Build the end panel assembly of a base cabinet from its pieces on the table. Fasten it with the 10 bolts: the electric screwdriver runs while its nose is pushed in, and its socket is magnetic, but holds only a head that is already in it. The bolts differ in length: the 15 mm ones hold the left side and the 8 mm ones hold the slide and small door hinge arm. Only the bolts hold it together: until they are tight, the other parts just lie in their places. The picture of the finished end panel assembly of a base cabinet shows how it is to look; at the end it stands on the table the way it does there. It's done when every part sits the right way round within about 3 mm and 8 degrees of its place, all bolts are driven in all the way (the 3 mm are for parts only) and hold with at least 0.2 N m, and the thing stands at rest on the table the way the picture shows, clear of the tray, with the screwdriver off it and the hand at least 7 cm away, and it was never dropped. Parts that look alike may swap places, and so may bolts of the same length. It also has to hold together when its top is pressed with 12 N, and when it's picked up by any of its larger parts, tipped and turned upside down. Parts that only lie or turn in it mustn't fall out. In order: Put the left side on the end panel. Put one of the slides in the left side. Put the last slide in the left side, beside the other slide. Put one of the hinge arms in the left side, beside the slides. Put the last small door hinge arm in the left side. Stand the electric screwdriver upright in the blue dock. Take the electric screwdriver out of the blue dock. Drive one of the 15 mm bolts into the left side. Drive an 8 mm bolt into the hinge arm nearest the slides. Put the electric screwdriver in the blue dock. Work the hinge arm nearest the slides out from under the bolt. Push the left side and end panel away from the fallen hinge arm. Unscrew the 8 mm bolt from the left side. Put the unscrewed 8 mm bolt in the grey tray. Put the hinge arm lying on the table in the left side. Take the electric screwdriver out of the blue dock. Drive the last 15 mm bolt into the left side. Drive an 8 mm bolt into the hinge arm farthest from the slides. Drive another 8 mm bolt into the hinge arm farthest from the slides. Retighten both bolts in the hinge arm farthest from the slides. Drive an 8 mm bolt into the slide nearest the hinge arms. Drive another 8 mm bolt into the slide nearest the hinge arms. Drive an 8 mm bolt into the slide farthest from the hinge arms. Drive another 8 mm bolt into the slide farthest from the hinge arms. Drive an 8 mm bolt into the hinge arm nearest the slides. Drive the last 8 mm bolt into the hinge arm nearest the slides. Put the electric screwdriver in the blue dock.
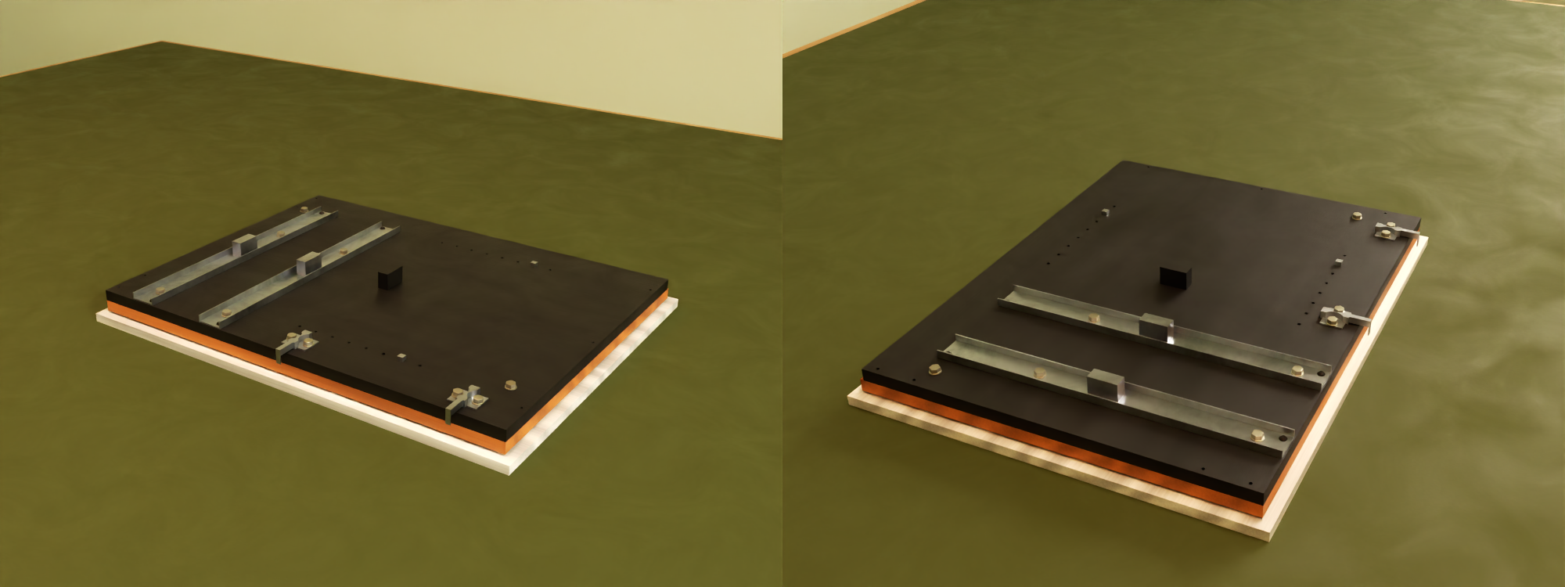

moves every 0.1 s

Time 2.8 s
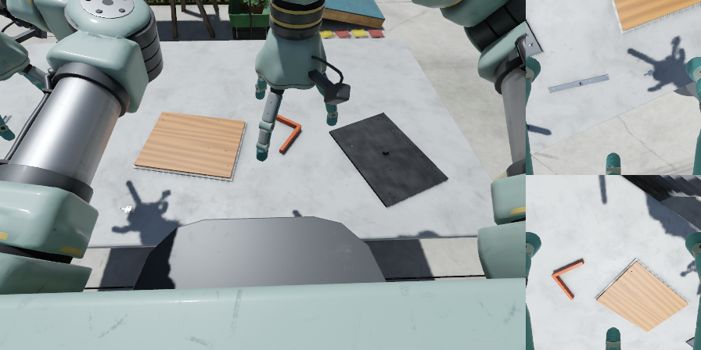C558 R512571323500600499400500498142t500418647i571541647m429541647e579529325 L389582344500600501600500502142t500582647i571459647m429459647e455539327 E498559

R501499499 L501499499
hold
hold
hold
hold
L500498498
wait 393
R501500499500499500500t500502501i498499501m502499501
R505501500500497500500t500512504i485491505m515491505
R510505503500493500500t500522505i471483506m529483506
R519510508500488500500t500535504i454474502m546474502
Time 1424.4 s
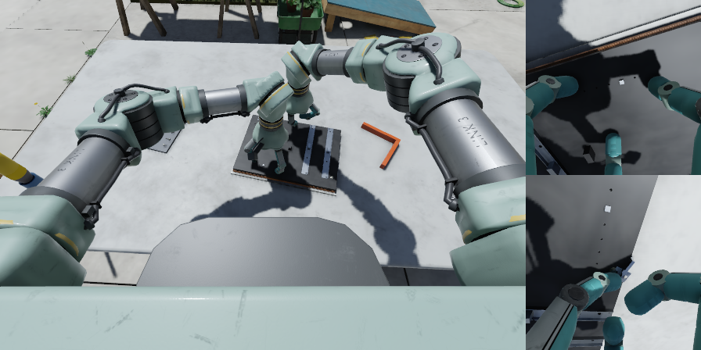C559 R528640385508599514550484585010t500500646i517510608m483510609e562553325 L506640348501600499400501501076t500546647i540477646m460477646e442573321 E500559

hold
hold
Lt500499499i498500501
Rt500497502 Le500502498
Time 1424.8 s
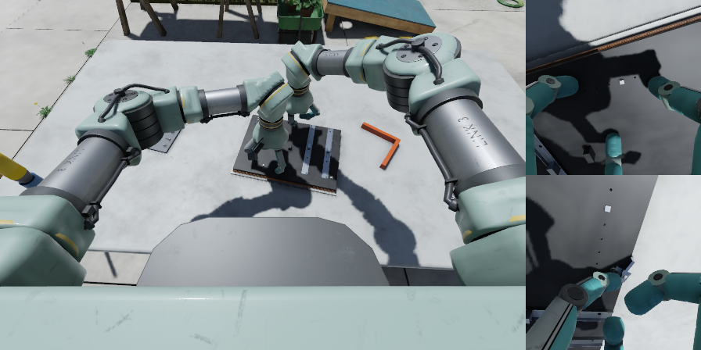C559 R528640385508599514550484585010t500500646i517510608m483510609e562553325 L507640348501600499400501501076t500546646i540477646m460477646e442573321 E500559

hold
Lt500499500i498500501
Lm502501501
Lt500499501
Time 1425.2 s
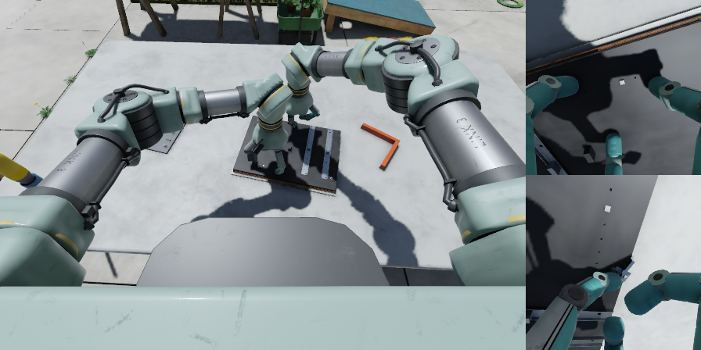C559 R528641385508599514550484585010t500500647i517510608m483510609e562554325 L507641348502600499400502501076t500546646i540477646m460477646e442573321 E500559

R502500499 L498509498
hold
R503500500 Lm502500500
hold
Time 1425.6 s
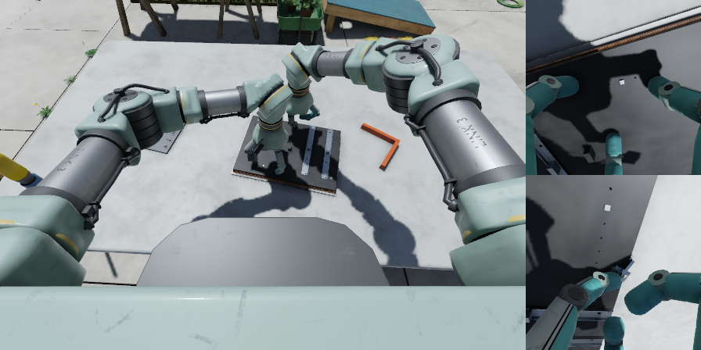C559 R528641385508599514550484585010t500500647i517510608m483510609e562554325 L507641348501600500400501501076t500546646i540477647m460477647e442573321 E500559

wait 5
Rt500499501
hold
hold
Rt500499500
hold
hold
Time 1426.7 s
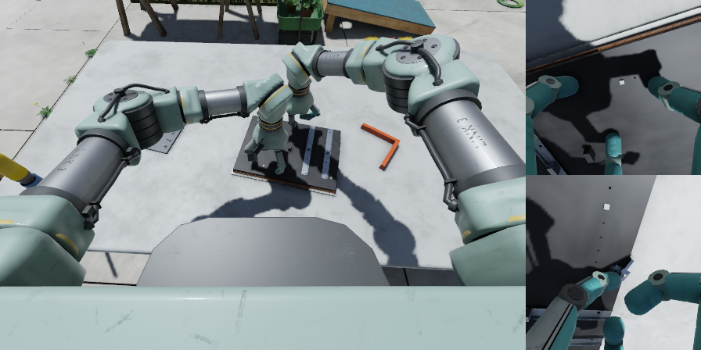C559 R529641385508599514550484585010t500499647i517510608m483510609e562554325 L507641348501600499400501501076t500546646i540477647m460477647e442573321 E500559

Lt500500501
hold
hold
R502500500 Li498501501
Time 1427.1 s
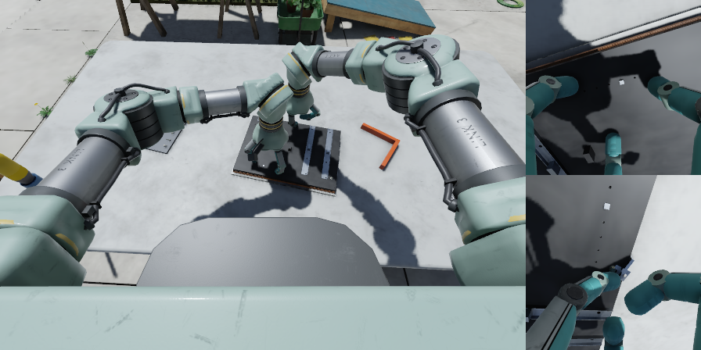C559 R529641385508599514550484585010t500499647i517510608m483510609e562554325 L506641348501600499400501501076t500546647i540477647m460477647e442573321 E500559

R503500500
R503500501t500500501
hold
Rt500501500
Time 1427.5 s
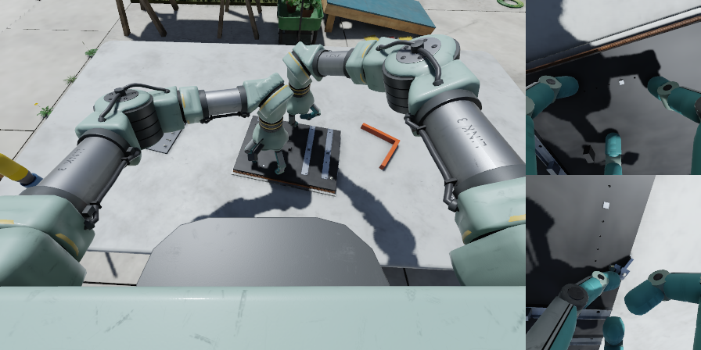C559 R529640386508599514550484585011t500499648i517510608m483510609e562554325 L507641348501600499400501501076t500546647i540477647m460477647e442573321 E500559

hold
Lm502501500
hold
Rt500502499 Lt500501500
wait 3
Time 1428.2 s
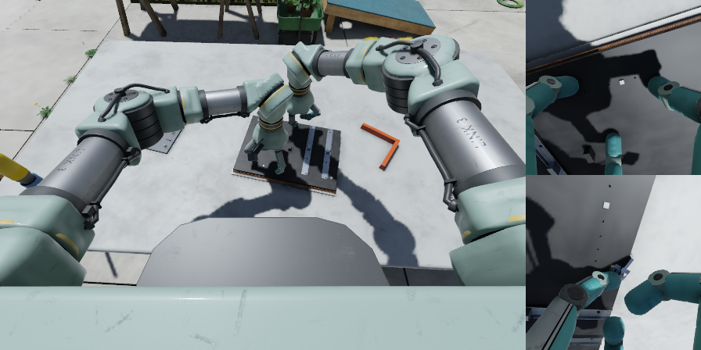C559 R529640386508599514550484585011t500499647i517510608m483510609e562554325 L507641348501600499400501501076t500546647i540477647m460477646e442573321 E500559

Rt500502499 Li498501500m502501501
hold
hold
R502501500 L498510497
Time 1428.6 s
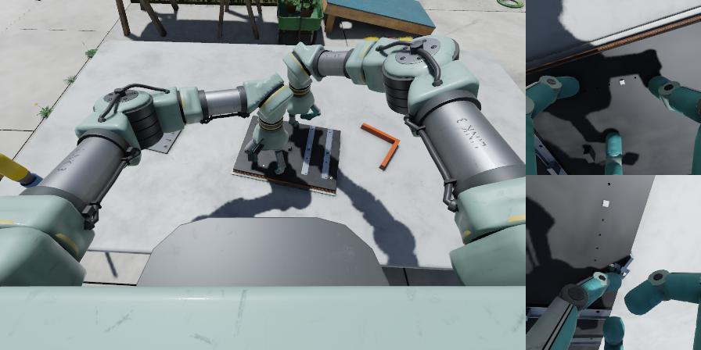C559 R529641386508599514550484585011t500501646i517510608m483510609e562554325 L507641348501600500400501501075t500546647i539477646m460477647e442573321 E500559

hold
Li499501501m501500500
L498509497
hold
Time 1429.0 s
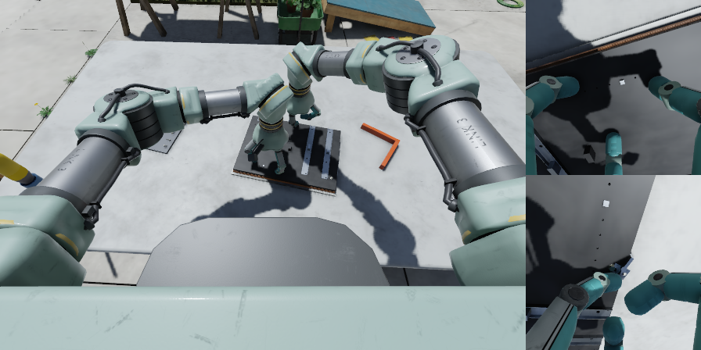C559 R529641386508599514550484585011t500501646i517510608m483510609e562554325 L507641348501600500400501501075t500546647i539477646m460477647e442573321 E500559

hold
Rt500499501
Lt500499500i500500501
Rt500498501 Lm501499500
hold
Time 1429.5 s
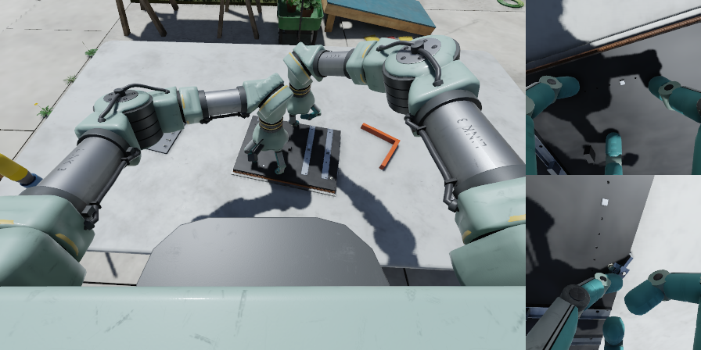C559 R529641386508599514550484585011t500502646i517510608m483510609e562554325 L507641348501600500400501501075t500546646i539477646m460477646e442573320 E500559

Rt500497501
Rt500497502 L498509498
Li501500501
Rt500497502
